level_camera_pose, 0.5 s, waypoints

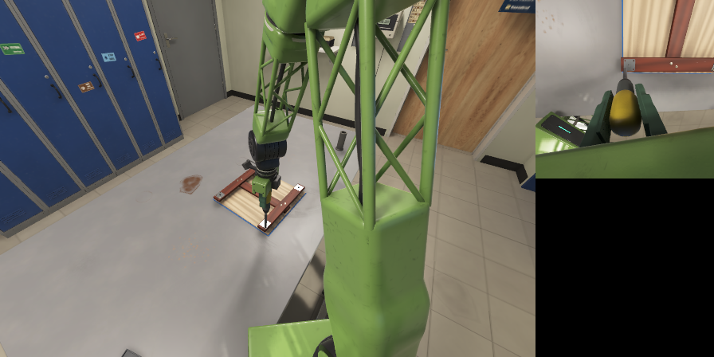R -8 567 505, -3 100 0, 38 1 92, 34. Base. Head -5 42. Camera 748, 0 67 74, 100 0 0
R498642376497600500538501592034 B500500500 E500500

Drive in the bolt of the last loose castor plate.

R497632376497600501539500592022 E501500
